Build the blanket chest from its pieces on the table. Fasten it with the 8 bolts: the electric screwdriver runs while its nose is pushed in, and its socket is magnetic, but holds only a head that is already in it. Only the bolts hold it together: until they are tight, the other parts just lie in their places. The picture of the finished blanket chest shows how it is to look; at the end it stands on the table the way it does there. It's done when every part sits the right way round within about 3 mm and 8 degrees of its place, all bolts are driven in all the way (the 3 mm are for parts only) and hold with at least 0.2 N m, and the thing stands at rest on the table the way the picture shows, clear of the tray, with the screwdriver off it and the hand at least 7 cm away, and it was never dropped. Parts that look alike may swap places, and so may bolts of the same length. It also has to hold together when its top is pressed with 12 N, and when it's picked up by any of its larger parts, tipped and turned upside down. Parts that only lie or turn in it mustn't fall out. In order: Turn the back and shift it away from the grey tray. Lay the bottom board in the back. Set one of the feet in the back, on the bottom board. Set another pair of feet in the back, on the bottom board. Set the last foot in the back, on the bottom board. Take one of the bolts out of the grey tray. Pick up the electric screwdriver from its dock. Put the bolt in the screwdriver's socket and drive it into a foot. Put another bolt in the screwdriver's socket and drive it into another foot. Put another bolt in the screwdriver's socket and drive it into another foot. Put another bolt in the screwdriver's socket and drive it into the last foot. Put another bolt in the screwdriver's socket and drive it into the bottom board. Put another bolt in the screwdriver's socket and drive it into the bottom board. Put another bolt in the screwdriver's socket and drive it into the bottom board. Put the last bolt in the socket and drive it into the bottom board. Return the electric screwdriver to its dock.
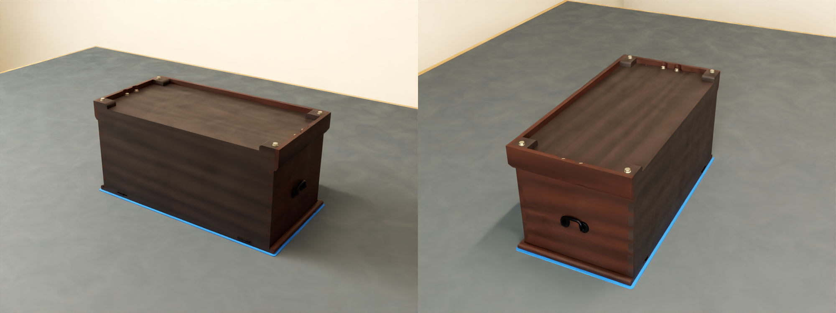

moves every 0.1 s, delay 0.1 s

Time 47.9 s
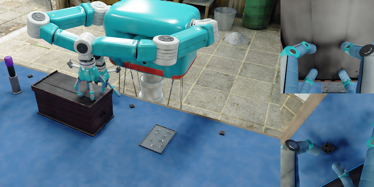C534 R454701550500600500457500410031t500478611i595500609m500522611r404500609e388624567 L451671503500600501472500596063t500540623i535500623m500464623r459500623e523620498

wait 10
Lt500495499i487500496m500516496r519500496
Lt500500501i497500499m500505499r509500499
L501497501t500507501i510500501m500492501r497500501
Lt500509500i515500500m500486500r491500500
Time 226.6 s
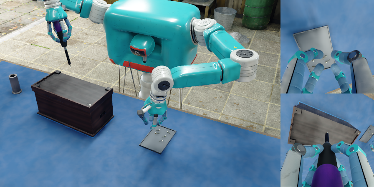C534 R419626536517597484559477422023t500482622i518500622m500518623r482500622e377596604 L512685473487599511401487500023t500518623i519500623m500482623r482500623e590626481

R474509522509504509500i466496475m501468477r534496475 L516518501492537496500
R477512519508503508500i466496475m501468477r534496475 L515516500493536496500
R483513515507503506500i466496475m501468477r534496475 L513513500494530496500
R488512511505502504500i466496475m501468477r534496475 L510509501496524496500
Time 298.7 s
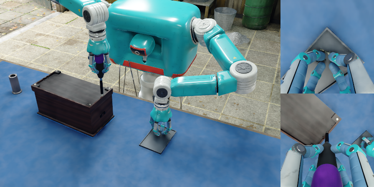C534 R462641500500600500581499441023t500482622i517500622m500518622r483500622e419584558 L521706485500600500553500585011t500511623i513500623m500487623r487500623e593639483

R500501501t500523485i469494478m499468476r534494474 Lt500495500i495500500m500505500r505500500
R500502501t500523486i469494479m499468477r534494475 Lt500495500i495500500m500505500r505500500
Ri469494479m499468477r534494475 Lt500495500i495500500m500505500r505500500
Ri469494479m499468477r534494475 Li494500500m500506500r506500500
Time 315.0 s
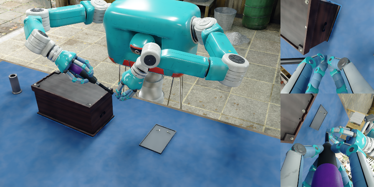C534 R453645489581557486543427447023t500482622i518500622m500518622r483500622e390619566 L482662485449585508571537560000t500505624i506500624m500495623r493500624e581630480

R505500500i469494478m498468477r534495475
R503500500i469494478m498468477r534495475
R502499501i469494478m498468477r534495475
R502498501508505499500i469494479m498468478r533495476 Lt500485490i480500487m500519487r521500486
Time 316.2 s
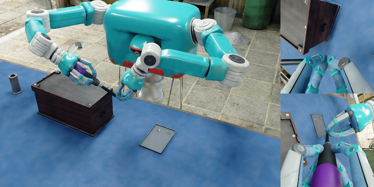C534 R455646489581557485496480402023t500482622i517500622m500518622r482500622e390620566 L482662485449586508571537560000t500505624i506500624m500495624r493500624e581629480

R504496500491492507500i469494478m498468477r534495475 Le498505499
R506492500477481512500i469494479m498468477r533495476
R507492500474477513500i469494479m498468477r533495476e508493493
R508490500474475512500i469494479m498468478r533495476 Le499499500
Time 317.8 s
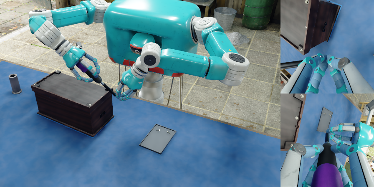C534 R458642489570571488540448425023t500482622i517500622m500518622r482500622e395618561 L482662485449585508571537560000t500505624i506500624m500495624r493500624e581629480

R499497502i469494479m498468478r534495475
Ri469494479m498468477r534495474
Ri469494479m498468477r535495474
Ri469494479m498468477r534495474
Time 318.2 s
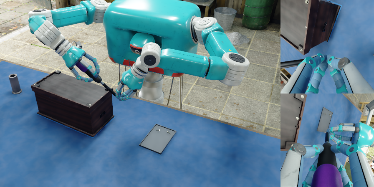C534 R457642489570571488540448425023t500482622i517500622m500518622r482500622e394618562 L482662485449585508571537560000t500505624i506500624m500495624r493500624e581629480

Ri469494479m498468478r534495475
Ri469494479m498468478r534495475
R498497501500500499500i469494479m498468477r534495474
R495496502499500497500i469494479m498468477r535495474
R489497503499500494500i469494479m498468477r534495474
R483499504498500490500i469494479m498468478r534495475
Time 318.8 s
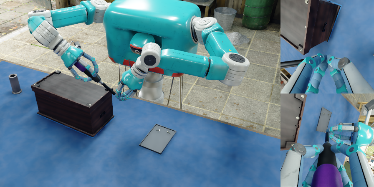C534 R455641489573567488537445425023t500482622i518500622m500518622r482500622e393619563 L482662485449585508571537560000t500505624i506500624m500495624r493500624e581629480

R483499504498500490500i469494479m498468478r534495475
R486500503499500492500i469494479m498468477r534495474
R492499502499500495500i469494479m498468477r535495474
Ri469494479m497468477r534495474
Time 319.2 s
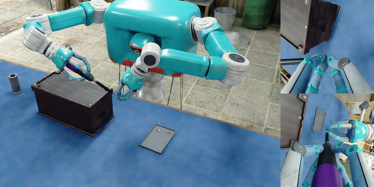C534 R449642490580558486531440426023t500482622i517500622m500518622r482500622e390624566 L482662485449585508571537560000t500505624i506500624m500495624r493500624e581629480

R501497501i469494479m497468478r534495475
Ri469494479m497468478r534495475
Ri469494479m497468477r534495474
Ri469494479m497468477r534495474
Ri469494479m497468477r534495474
Ri469494479m497468477r534495474
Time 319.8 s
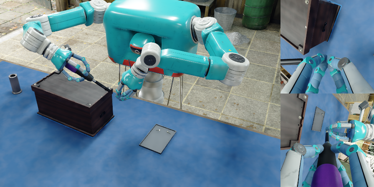C534 R449641490581557486530439426023t500482622i517500622m500518622r482500622e389625566 L482662485449585508571537560000t500505624i506500624m500495624r493500624e581629480

Ri469494479m497468477r534495474
Ri469494479m497468477r534495474
Ri469494479m497468477r534495474
Ri469494479m497468477r534495474
Ri469494479m497468477r534495474
Ri469494479m497468477r534495474
Ri469494479m497468477r534495474
Ri469494479m497468477r534495474
Ri469494479m497468477r534495474
Ri469494479m497468477r534495474
R504499494505498502500i469494479m497468477r534495474
R509499486511495504500i469494479m497468477r534495474
R514499481514493505500i469494479m497468477r534495474
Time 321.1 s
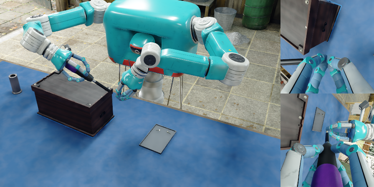C534 R450642488580559491533444424023t500482622i517500622m500518622r482500622e395623560 L482662485449586508571537560000t500505624i506500624m500495624r493500624e581629480

R514500482513493505500i469494479m497468477r534495474
R510501490508496504500i469494479m497468477r534495474
R507502498503499502500i469494479m497468477r534495474
R503502502i469494479m497468477r534495474
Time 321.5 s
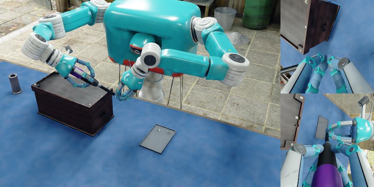C534 R455643482577564507542458419023t500482622i517500622m500518622r482500622e409620550 L482662485449585508571537560000t500505624i506500624m500495624r493500624e581629480

R502501502i469494479m497468477r534495474
R502499501i469494479m497468477r534495474
R502498501501501500500i469494479m497468477r534495474
R502498501510509501500i469494479m497468477r534495474
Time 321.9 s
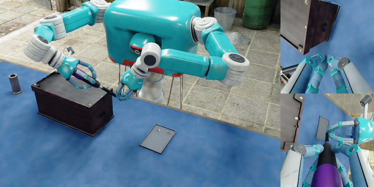C534 R456644482577564507542459419023t500482622i517500622m500518622r482500622e410620550 L482662485449586508571537560000t500505624i506500624m500495624r493500624e581629480

R502498501521518503500i469494479m497468477r534495474 L500498501
R501498501527522503500i469494479m497468477r534495474e500493501
R501499501528524503500i469494479m497468477r534495474 Le499500500
R501499501528524503500i469494479m497468477r534495474e500496501
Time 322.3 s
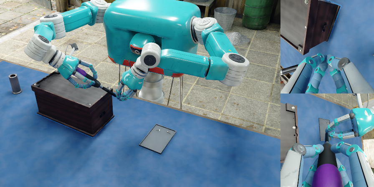C534 R456644482576564507523484404023t500482622i517500622m500518622r482500622e410619550 L482663485449586508571537560000t500505624i506500624m500495624r493500624e581630480

R502496502527523503500i469494479m497468477r534495474
R501502502528523503500i469494479m497468477r534495475
R501499500525521503500t499524484i469494479m497468477r534495475
R503496501507506504500i469494479m497468477r534495474
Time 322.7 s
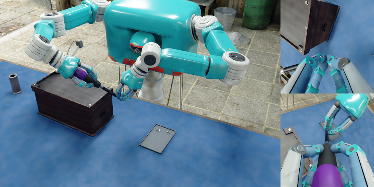C534 R456644482576565508483531406023t500482622i517500622m500518622r482500622e410617550 L482663485449586509571537560000t500505624i506500624m500495624r493500624e581629480

R506492502485487504500i469494479m497468477r534495474
R507491501475476504500i469494479m497468477r534495474
R507493500474473505500i469494479m497468477r534495475
R507493500475473505500t499524485i469494479m497468477r534495475
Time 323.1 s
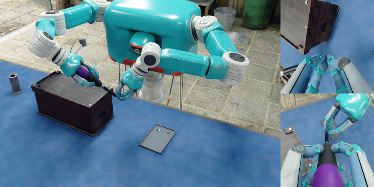C534 R458642482570571508501510401023t500482622i517500622m500518622r482500622e413614549 L482662485449586508571537560000t500505624i506500624m500495624r493500624e581629480

R507493501477474504500i469494479m497468477r534495475
R504495501485483502500i469494479m497468477r534495475
Rt499523485i469494479m497468477r534495474
R500497501i469494479m497468477r534495474
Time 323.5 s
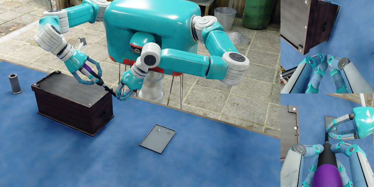C534 R460641482564577508531484406023t500482622i517500622m500518622r482500622e415613548 L482662485449585508571537560000t500505624i506500624m500495624r493500624e581629480

R499496501500500500500i469494479m497468477r534495474
R499496501t499524484i469494479m497468477r534495474
Ri469494479m497468477r534495474
Ri469494479m497468477r534495474
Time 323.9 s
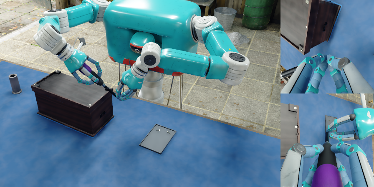C534 R460640482564577508532484406023t500482622i518500622m500518622r482500622e415613548 L482662485449585508571537560000t500505624i506500624m500495624r493500624e581629480

Rt499524485i469494479m497468477r534495474
Ri469494479m497468477r534495474
Ri469494479m497468477r534495474 Lt500485490i480500486m500519486r521500486
Ri469495479m497468477r534495474 L501498501t500496495i492500493m500507493r508500493
Ri469495479m497468477r534495474 Lt500509499i507500499m500492499r493500498
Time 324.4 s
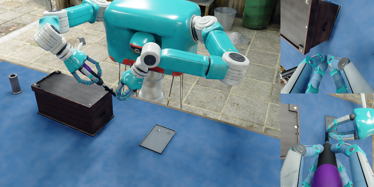C534 R460640482564577508532484406023t500482622i518500622m500518622r482500622e415613548 L482662485449585508571537560000t500505624i506500624m500495624r493500624e581629480

Rt499524485i469495479m497468477r534495474 Lt500514500i513500500m500487500r488500499
Rt499524485i469495479m497468477r534495474 Lt500512500
Rt499524485i469495479m497468477r534495475
Ri469495479m497468477r534495474 Li504500500
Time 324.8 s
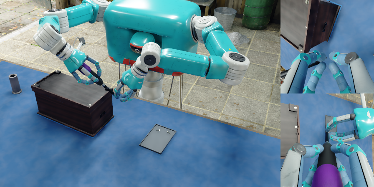C534 R459640482564577508531484406023t500482622i518500622m500518622r482500622e415613548 L482662485449585508571537560017t500516624i515500623m500486623r485500623e581628480

Ri469495479m497468477r534495474 Lm500498500
Ri469495479m497468477r534495474
Ri469495479m497468477r534495474
Ri469495479m497468477r534495474
Ri469495479m497468477r534495474
Ri469495479m497468477r534495474
Ri469495479m497468477r534495474
Ri469495479m497468477r534495474
Ri469495479m497468477r534495474
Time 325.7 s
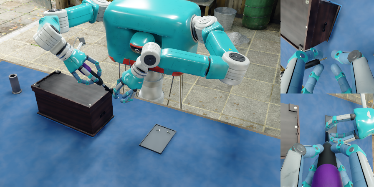C534 R459640482564577508531484406023t500482622i518500622m500518622r482500622e415613548 L482662485449585508571537560024t500519623i519500623m500482623r481500623e581628480

Ri469495479m497468477r534495474
Ri469495479m497468477r534495474
Ri469495479m497468477r534495474
Ri469495479m497468477r534495474
Ri469495479m497468477r534495474
Ri469495479m497468477r534495474
Ri469495479m497468477r534495474
Ri469495479m497468477r534495474
Ri469495479m497468477r534495474
Ri469495479m497468477r534495474
Ri469495479m497468477r534495474
Ri469495479m497468477r534495474
Ri469495479m497468477r534495474
Ri469495479m497468477r534495474
Ri469495479m497468477r534495474 L501498501
R499496501i469495479m497468477r534495474 L503498501t500496499i494500498m500506498r506500498
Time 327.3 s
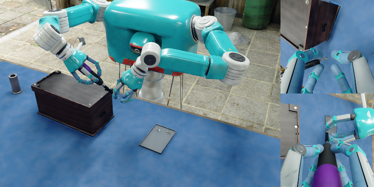C534 R459640482564577508531484406023t500482622i518500622m500518622r482500622e415613548 L482662485449585508571537560024t500519623i519500623m500482623r481500623e581628480

R497493501t499524485i469495479m497468477r534495474 L506499501t500491496i488500494m500513494r513500494
R496489503498498503500t499524485i469495479m497468477r534495474 L512500501501498499500t500486493i481500490m500519490r519500490
R495486505495495508500t499524485i469495479m497468477r534495474 L518502502503495497500i485500492m500515492r515500492
R496484510492492514500i469495479m497468477r534495474 L525507503505489494500t500506503i508500504m500492504r492500504
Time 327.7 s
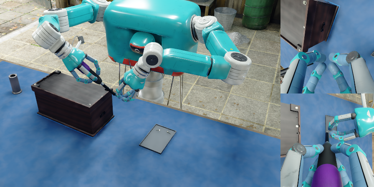C534 R458638482562578508533483407023t500482622i518500622m500518622r482500622e415611548 L485662485449586508571536561006t500511620i509500618m500492619r491500619e583628481

R498484514490488519500i469495479m497468477r534495474 L529512503508483492500i510500506r490500506
R502487518489484523500i469495479m497468477r534495474 L531518503510477489500m500491505
R506492520489482526500i469495479m497468477r534495474 L531522504511472487500
R508499519491483525500i469495479m497468477r534495474 L530525504510469486500
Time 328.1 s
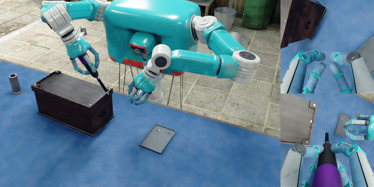C534 R457633488538592505553483417023t500482622i518500622m500518622r482500622e414602551 L497668485458591507556520580017t500516622i515500622m500485622r485500623e591628482

R507504517494485522500t499524485i469495479m497468477r534495474e505484503 L528526504509467486500r499500500
R506507513497489516500t499524485i469495479m497468477r534495474 L526527504508466486500
R505506508498493510500t499524485i469495479m497468477r535495474 L525527504507466486500
R502504504t499524485i469495479m497468477r535495474 L523527504505465487500
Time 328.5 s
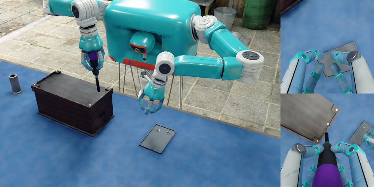C534 R459635494505600500574496433023t500482622i518500622m500518622r483500622e415595553 L510680487476597504513499599020t500517623i516500623m500484623r484500623e595629483

R501501502500499501500t499524485i469495479m497468477r534495474 L521525504503466487500
Rt499524485i469495479m497468477r534495474 L519522504501470489500
Rt499524485i469495479m497468477r534495474 L516518503500475491500
Rt499524485i469495479m497468477r535495474 L511513502500482494500
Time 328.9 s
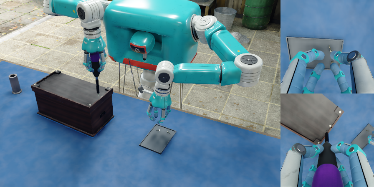C534 R459637495501600500576499435023t500482622i518500622m500518622r483500622e416595552 L519692488493600501464496593020t500517623i516500623m500484623r483500623e595632484

Rt499524485i469495479m497468477r535495474 L507508502500488496500
Rt499524485i469495479m497468477r534495474
Rt499524485i469495479m497468477r534495474 L501499501
Rt499524485i469495479m497468477r534495474 L500498501499500500500
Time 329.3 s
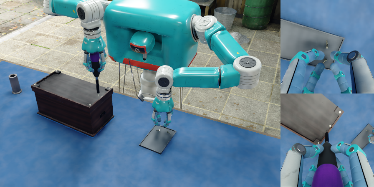C534 R459637495501600500576499435023t500482622i518500622m500518622r483500622e416595552 L523696488500600501446499584020t500517623i516500623m500484623r483500623e595634484

Rt499524485i469495479m497468477r535495474
Rt499524485i469495479m497468477r535495474 L500499501500500500500
Rt499524485i469495479m497468477r534495474
Rt499524485i469495479m497468477r534495474
Rt499524485i469495479m497468477r534495474
